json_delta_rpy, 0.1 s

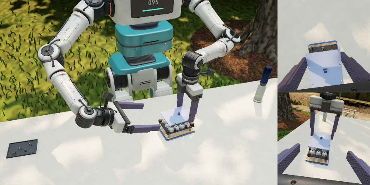R 488 -154 143, -8 93 -35, 100 9 0, 128. L 462 31 88, -1 0 -100, 100 2 -1, 90. Base. Camera 1190 -456 831, -75 28 -60, 35 94 0

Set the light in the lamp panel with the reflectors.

{"left": {"position": {"x": 0.1, "y": 0.8, "z": -2.3}, "grip": 0.63}}
